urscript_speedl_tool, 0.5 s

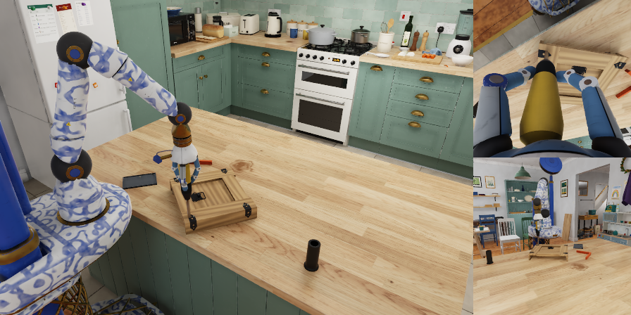R -174 663 1015, 1 100 4, 2 -4 100, 27, tips 0 -37 146, 14 5 145, -13 5 146. Base. Camera 868, 0 49 87, 100 0 0

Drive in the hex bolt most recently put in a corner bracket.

speedl(in_tool([0.000, -0.001, 0.001, 0.00, 0.00, 0.00]), a=5)
rq_move(233)
set_thumb([0.000, 0.000, 0.000])
set_index([0.000, 0.000, -0.002])
set_middle([0.000, 0.000, 0.000])
set_base([0.000, 0.000, 0.000])
